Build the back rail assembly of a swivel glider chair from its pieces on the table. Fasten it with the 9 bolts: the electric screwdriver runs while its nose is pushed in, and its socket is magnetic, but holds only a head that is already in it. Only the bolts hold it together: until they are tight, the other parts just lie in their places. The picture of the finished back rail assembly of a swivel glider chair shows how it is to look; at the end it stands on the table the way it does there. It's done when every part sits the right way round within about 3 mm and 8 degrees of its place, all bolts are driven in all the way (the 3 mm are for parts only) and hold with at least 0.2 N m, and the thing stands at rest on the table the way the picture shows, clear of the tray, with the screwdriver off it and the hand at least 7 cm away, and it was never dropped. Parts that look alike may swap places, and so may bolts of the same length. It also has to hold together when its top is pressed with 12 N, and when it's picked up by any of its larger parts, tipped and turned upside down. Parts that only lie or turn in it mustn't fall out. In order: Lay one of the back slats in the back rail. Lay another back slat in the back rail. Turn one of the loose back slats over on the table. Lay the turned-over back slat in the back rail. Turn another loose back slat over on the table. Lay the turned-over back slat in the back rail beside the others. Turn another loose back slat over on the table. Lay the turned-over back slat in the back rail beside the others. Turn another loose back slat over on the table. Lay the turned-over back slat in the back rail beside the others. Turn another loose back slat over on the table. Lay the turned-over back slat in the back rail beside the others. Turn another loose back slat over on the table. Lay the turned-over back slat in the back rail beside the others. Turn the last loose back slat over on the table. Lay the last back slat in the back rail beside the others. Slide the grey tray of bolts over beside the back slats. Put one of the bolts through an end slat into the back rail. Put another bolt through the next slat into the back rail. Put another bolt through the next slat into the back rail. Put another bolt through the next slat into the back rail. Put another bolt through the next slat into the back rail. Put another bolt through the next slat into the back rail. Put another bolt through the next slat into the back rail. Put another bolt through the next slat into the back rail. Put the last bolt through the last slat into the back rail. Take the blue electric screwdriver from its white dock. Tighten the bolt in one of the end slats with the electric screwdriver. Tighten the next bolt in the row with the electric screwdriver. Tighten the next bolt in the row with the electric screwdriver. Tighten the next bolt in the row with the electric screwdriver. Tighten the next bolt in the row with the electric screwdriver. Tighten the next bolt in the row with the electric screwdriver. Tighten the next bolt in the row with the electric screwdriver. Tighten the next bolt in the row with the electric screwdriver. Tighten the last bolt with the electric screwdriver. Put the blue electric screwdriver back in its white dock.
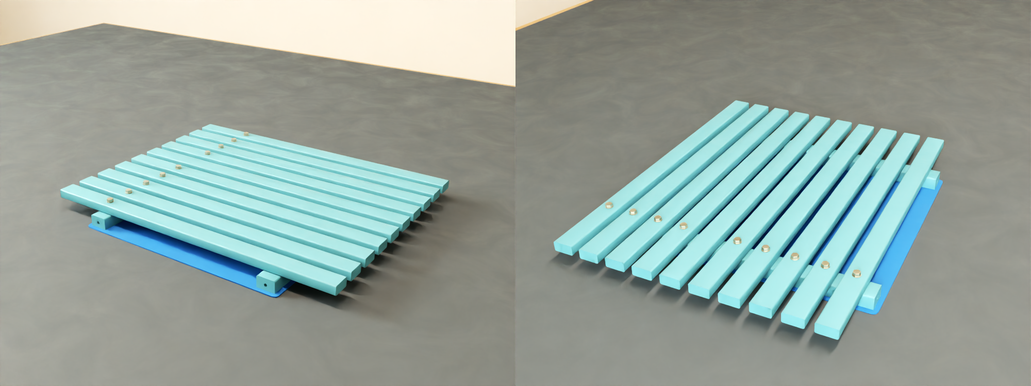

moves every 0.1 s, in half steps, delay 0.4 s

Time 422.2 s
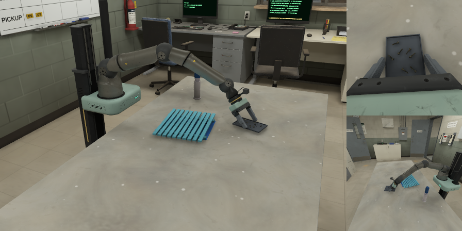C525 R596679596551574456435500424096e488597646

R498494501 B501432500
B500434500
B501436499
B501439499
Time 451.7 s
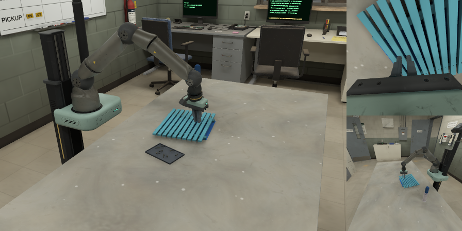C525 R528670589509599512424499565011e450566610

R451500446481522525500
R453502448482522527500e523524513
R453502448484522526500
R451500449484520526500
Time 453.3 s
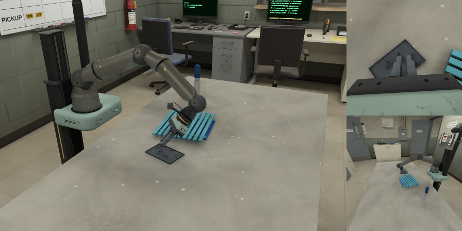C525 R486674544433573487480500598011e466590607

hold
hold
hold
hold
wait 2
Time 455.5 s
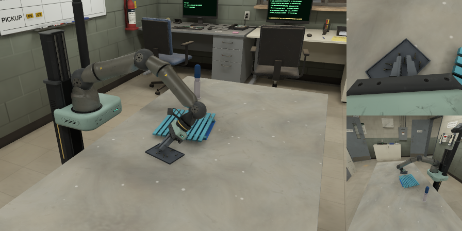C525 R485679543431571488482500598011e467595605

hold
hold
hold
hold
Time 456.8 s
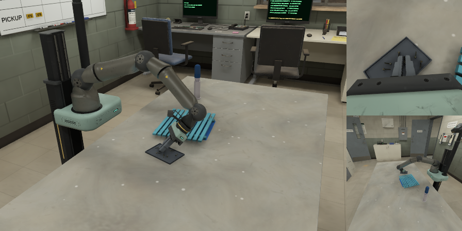C525 R485681543431571487482500598006e468597606

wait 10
R501492502
R503472505501498497500
R512460514502494492500
R527464530505486482500
R541472542507480474500
R544478547507478471500
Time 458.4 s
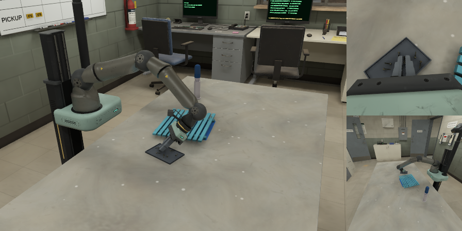C525 R485679543431571487482500598006e468597606

R544486550510478472500
R545492552511478473500
R545494552513478472500
R545496552513478472500
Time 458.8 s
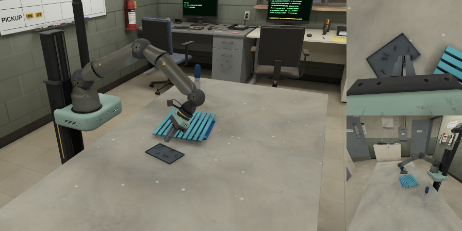C525 R492672550445582483470500595006e464584612

R545496552513478472500
R544498555515478473500
R543498553518480473500
R546498554519480475500
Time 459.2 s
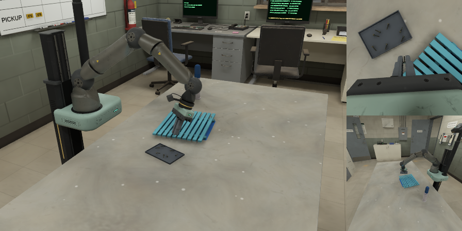C525 R502670562466593482454500589006e458572617

R544500555519478478500
R542500556520478477500
R541500554520478477500
R541498554522478478500e490496482
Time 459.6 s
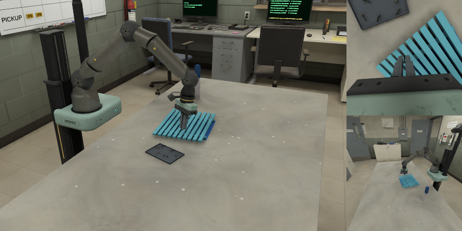C525 R512670574489599490440501580006e452565618

R542500559523478480500
R542500559524478479500
R540498555525478480500
R540496555527478482500
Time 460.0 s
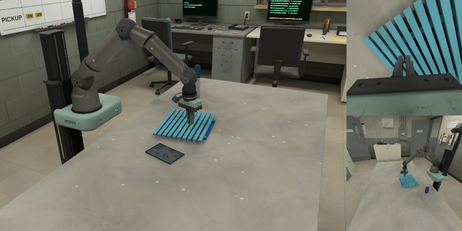C525 R522669586507600505427501568006e448562614

R541498557526478485500
R539500558526480485500
R539500558529480485500
R537498555527480487500
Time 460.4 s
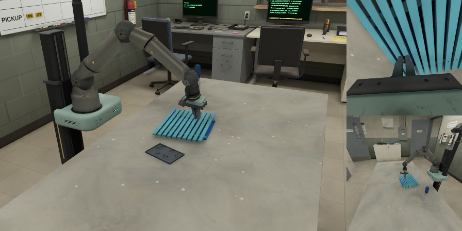C525 R531669599519595525417502555006e447563608

R530506545522482490500
R517520529515488494500
R508526516508494497500
hold
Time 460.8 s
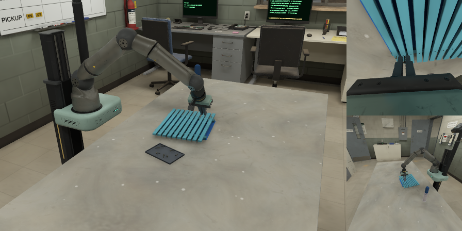C525 R540669612523585547409502541006e450570600

R500504500
hold
hold
hold
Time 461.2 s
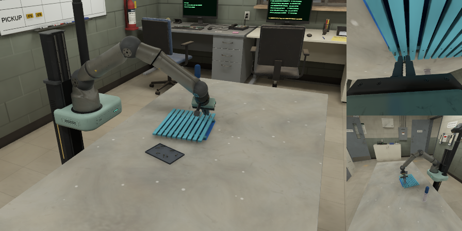C525 R543672618522579557406502534006e454578596

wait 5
R500500500502500499500
hold
R500500500
hold
hold
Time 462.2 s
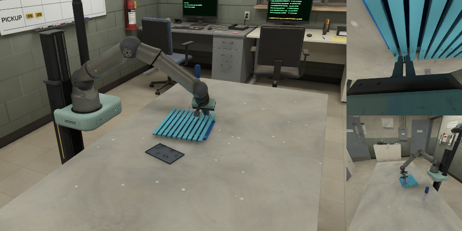C525 R543672618522579557406502534006e454578596

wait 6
R500502500
R500508500
R499514503
R499514503
R500510500
R500508500
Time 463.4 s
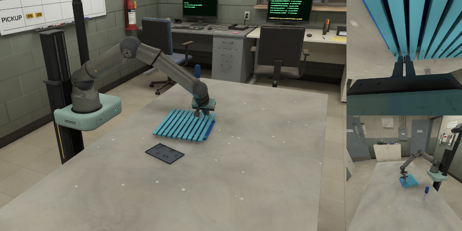C525 R543673618523579557406502534006e454579595

R500506500
hold
hold
hold
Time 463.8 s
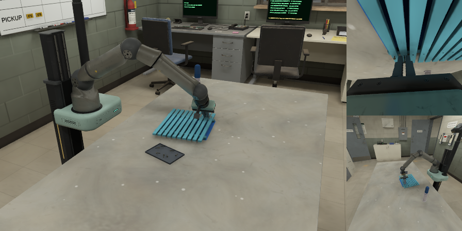C525 R543675618522579557406502534006e455580595

hold
hold
hold
hold
hold
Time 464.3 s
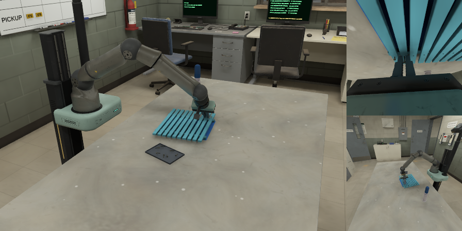C525 R543676618523579557406502534006e455580595

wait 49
R501500502500500500514
R501500502500500500503
R500498500
R499482496498502501500
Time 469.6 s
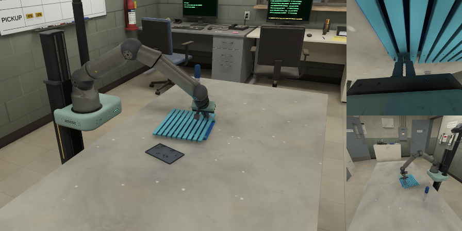C525 R543676618522579557406502534006e455580595

R498464494498506501500
R492468488495518503500
R488484479491528504503
R486494476489532505500e479456526
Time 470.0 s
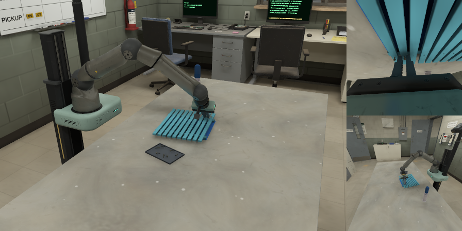C525 R543675618522579557406502534008e455580595

R485498474490534507500
R485498474490534507500
R484498472490534507500
R483498475491534508500
